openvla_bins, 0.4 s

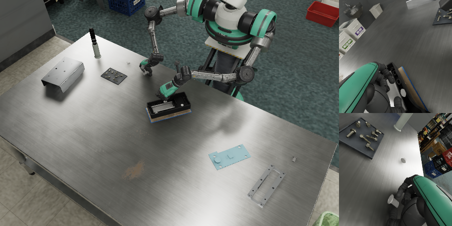R -152 -259 1959, 3 62 78, -69 -55 46, 14, tips 17 26 106, 17 68 108, 6 43 74, -10 40 66, -22 39 60. L -19 -93 1700, 0 52 86, 96 -24 15, 18, tips 17 -24 106, 17 -70 107, 6 -43 74, -10 -40 66, -21 -39 59. Base. Camera 1349, -1 -63 -77

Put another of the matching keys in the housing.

128 129 130 128 128 128 37 128 128 128 128 128 128 128 128 128 128 128 128 128 128 128 128 128 128 128 128 128 49 128 128 128 128 128 128 128 128 128 128 128 128 128 128 128 128 128 128
